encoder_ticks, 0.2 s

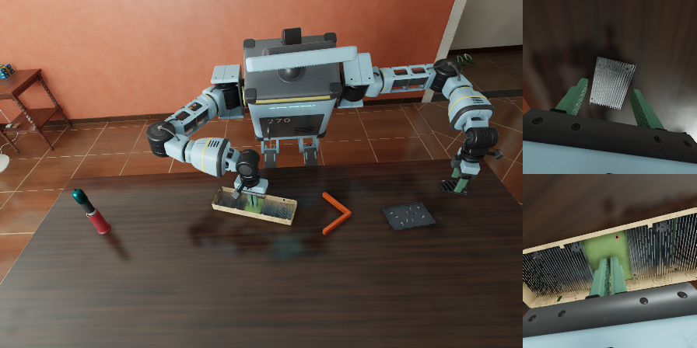R joints 122 42 -101 121 -96 81 97, 429 -162 24, -1 0 -100, -30 -95 0, 5. L joints 94 97 -74 99 -89 77 76, 373 601 30, 0 0 -100, 96 -29 0, 68. Torso joints 321. Base. Camera 1164 -58 887, -72 -6 -69, -1 100 -8
3439,2528,901,3424,958,2970,3149,5,3119,3152,1204,3179,1038,2923,2909,68,321,0,0,2048

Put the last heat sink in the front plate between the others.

3440,2528,901,3424,958,2970,3149,7,3110,3149,1197,3181,1034,2907,2914,68,321,0,0,2048
